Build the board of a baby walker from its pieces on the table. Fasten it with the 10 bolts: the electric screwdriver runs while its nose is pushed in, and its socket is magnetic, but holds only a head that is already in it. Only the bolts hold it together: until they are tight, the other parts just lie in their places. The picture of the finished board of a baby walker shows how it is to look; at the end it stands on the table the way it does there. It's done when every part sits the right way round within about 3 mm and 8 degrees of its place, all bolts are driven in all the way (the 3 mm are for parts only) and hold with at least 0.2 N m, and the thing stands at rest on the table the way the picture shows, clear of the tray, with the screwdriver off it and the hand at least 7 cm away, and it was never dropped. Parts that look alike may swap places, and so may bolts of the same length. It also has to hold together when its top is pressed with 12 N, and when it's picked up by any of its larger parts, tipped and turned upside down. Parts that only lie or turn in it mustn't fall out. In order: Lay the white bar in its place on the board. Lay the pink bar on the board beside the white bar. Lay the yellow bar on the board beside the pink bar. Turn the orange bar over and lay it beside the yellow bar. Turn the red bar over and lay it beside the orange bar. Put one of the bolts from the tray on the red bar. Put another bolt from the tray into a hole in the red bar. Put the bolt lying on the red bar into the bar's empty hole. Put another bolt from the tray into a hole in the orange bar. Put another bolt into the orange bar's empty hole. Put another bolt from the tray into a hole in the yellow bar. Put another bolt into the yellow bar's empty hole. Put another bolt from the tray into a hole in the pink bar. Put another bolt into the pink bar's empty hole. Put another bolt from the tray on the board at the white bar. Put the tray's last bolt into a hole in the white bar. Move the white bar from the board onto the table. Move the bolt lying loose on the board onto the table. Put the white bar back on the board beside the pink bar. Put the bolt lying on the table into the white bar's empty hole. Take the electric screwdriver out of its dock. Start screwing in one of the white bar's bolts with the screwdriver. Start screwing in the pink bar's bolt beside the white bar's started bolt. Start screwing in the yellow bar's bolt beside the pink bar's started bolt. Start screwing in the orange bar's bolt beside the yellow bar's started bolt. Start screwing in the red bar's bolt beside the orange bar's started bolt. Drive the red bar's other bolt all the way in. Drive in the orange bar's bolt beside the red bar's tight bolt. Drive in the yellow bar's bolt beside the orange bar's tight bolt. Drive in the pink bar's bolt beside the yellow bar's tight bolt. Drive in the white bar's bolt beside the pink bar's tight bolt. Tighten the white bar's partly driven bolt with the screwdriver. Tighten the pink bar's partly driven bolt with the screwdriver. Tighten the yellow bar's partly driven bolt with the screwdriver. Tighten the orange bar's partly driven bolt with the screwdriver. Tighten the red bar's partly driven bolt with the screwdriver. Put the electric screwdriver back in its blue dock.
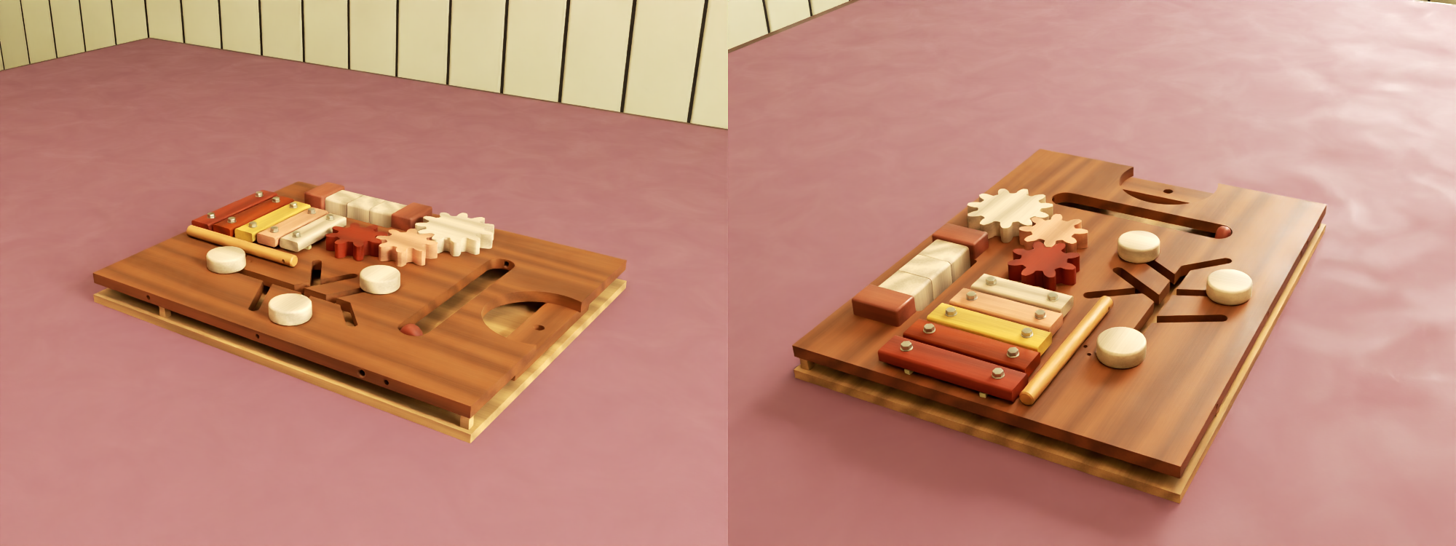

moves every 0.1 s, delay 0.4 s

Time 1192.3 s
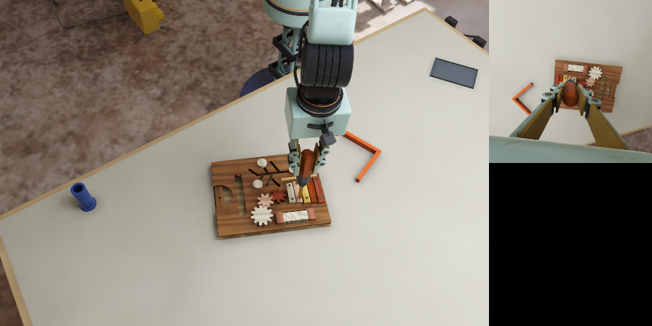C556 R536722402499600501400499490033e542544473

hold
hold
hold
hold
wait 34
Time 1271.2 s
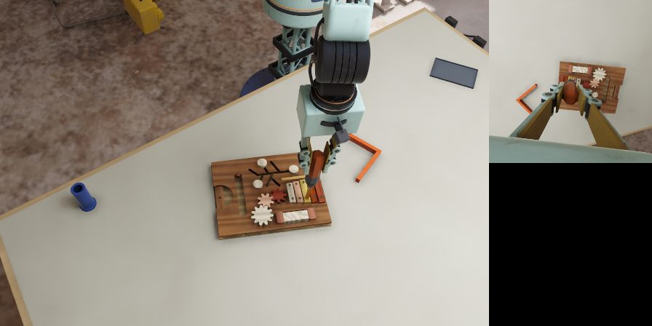C556 R542721402498600500401498490033e547543473

R500502500
R500500500
hold
hold
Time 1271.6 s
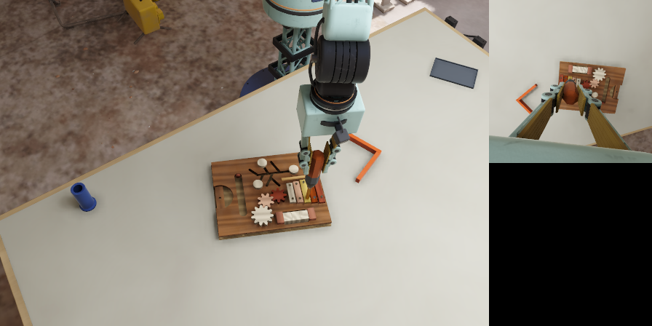C556 R542721402499600500401499490033e547543473

hold
hold
hold
hold
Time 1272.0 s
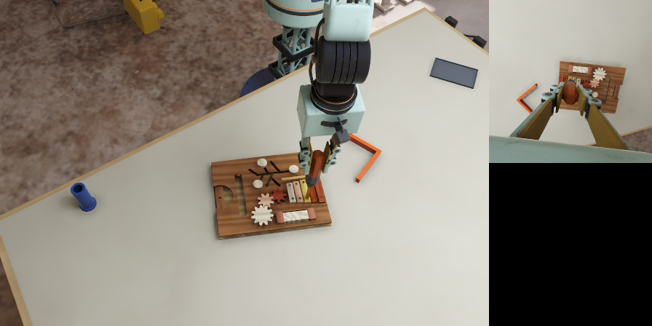C556 R542721402498600500401498490033e547543473

hold
hold
hold
hold
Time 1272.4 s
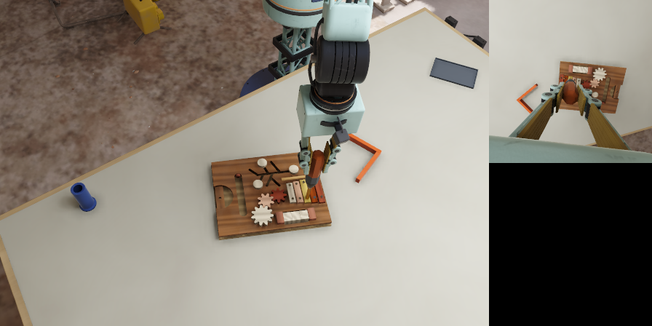C556 R542721402499600500401499490033e547543473

hold
hold
hold
hold
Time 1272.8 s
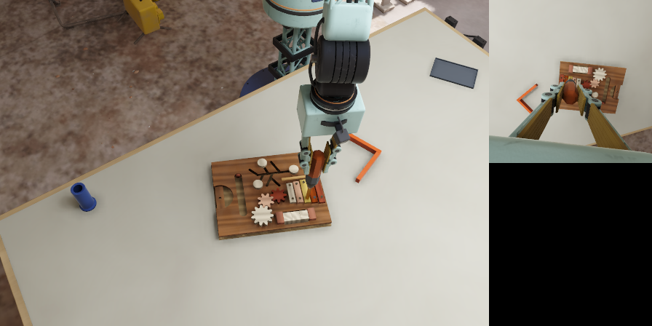C556 R542721402499600500401499490033e547543473

hold
hold
hold
hold
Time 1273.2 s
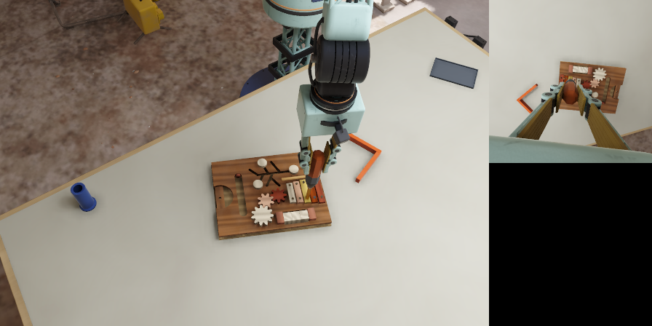C556 R542721402499600500401499490033e547543473

hold
hold
hold
hold
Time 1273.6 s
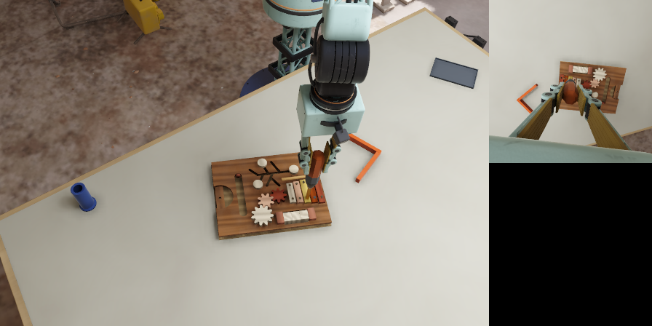C556 R542721402499600500401499490033e547543473

hold
hold
hold
hold
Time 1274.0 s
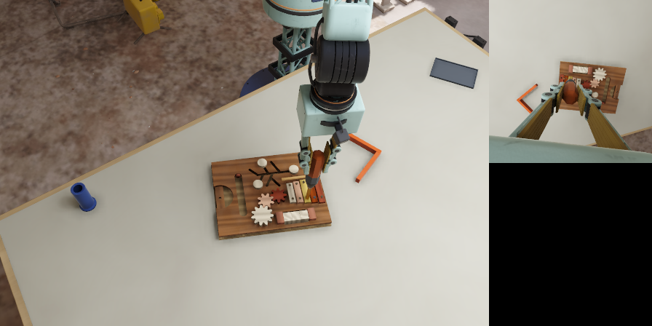C556 R542721402499600500401499490033e547543473

hold
hold
hold
hold
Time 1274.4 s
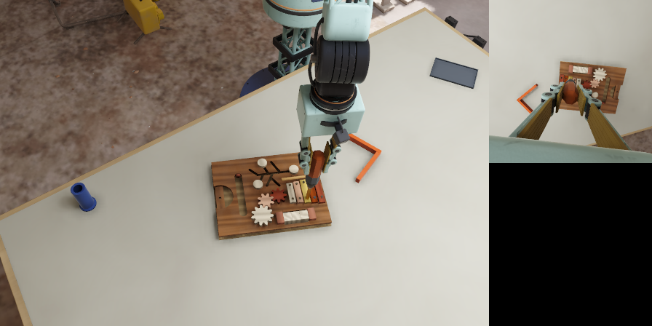C556 R542721402499600500401499490033e547543473

hold
hold
hold
hold
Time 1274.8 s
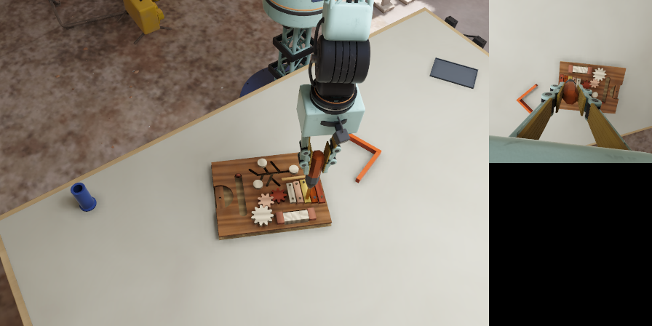C556 R542721402499600500401499490033e547543473

R500501501
hold
hold
hold
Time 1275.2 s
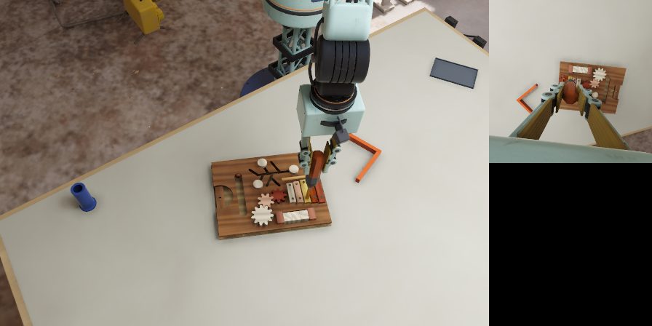C556 R542721402499600500401499490033e547543473

hold
hold
hold
R500501500
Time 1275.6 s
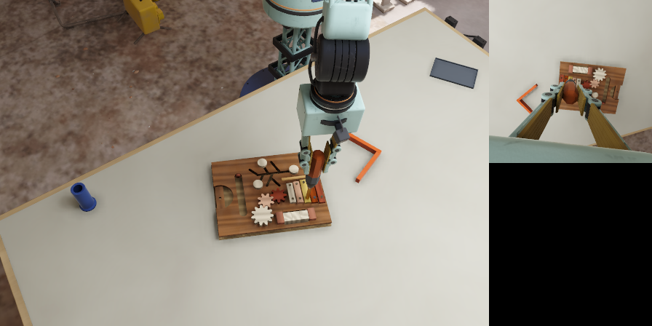C556 R542721402499600499401499490033e547542474

hold
hold
hold
hold
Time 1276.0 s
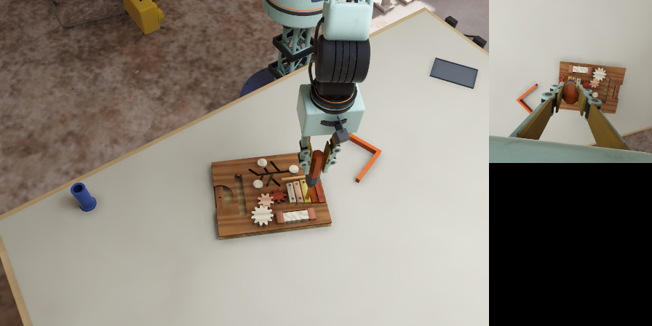C556 R542721402499600500401499490033e547542473

hold
hold
hold
hold
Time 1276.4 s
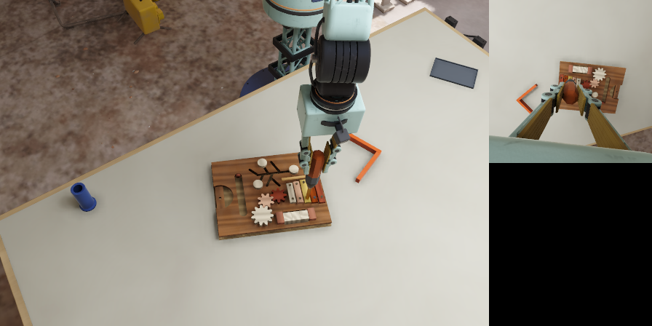C556 R542721402498600500401498490033e547543473

hold
hold
hold
hold
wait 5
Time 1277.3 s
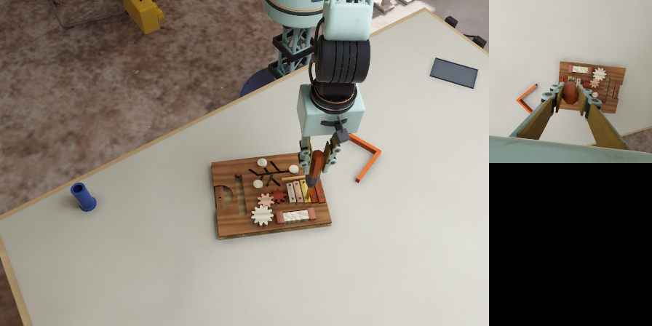C556 R542721402498600500401498490033e547543473

hold
hold
hold
hold
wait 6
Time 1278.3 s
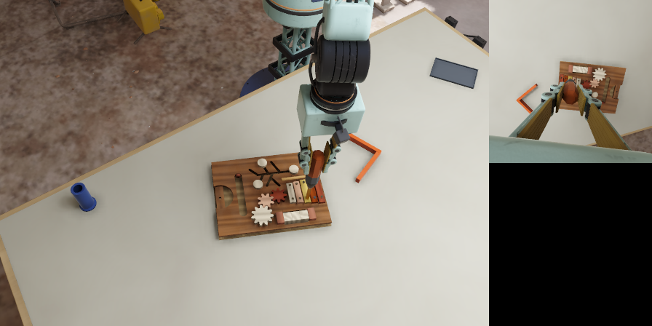C556 R542721402498600500401498490033e547543473

hold
hold
hold
hold
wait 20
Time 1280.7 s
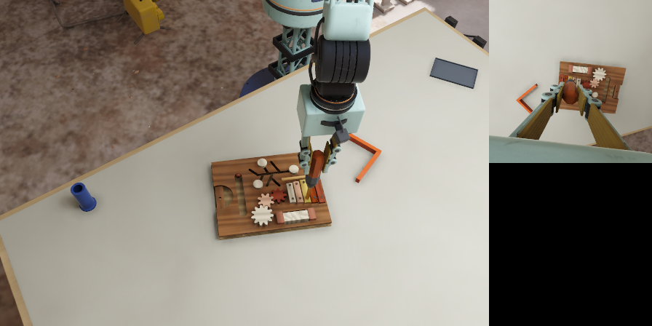C556 R542721402498600500401498490033e547543473

hold
hold
hold
hold
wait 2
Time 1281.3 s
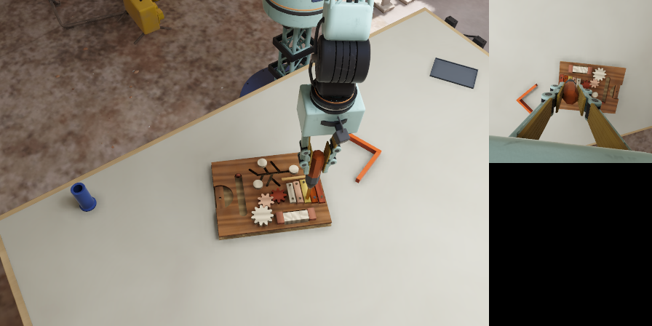C556 R542721402498600500401498490033e547543473

hold
hold
hold
hold
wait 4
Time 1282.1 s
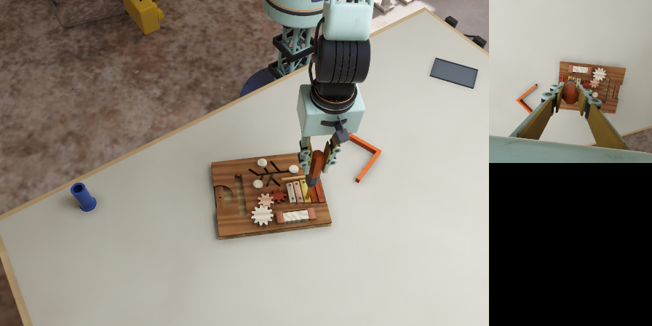C556 R542721402498600500401498490033e547543473

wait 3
R500500500
R500498500
R500496500
R500495501
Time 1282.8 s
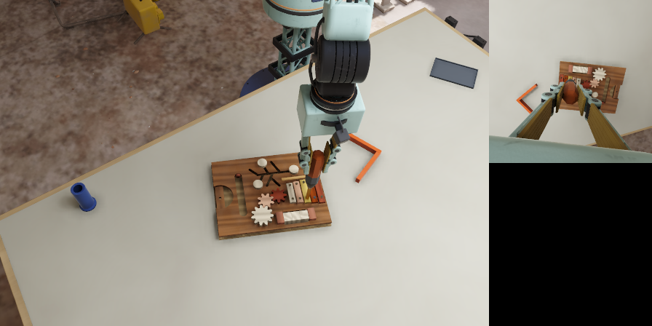C556 R542721402498600500401498490033e547543473

R500493500
R500492500
R500494499
R499496499
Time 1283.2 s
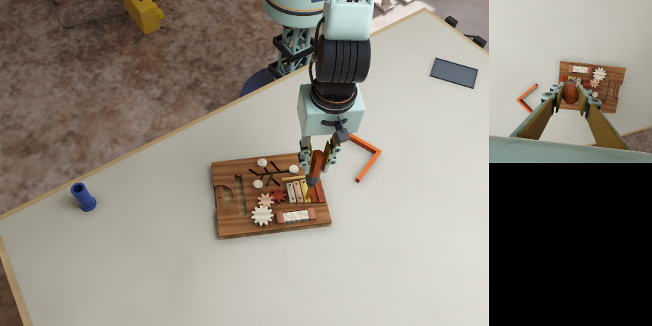C556 R542720402498600500401498490033e547542474

R499497500
hold
hold
hold
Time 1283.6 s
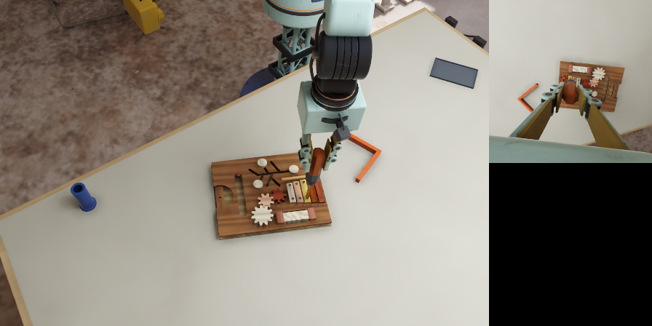C556 R542718402498600500401498490033e547541474

hold
hold
hold
hold
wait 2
